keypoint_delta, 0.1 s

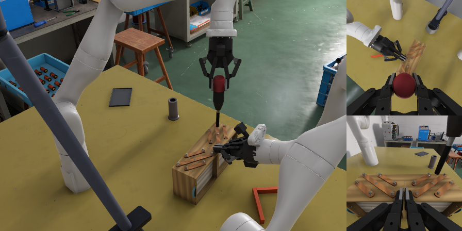R 123 801 889, -76 37 53, 57 0 82, 4. L 121 610 988, -6 87 -49, -99 0 12, 35. Camera 945, -2 60 80, 100 4 0

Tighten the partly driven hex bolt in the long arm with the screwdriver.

R499503499499503496504503503 L500497535515500498486500501
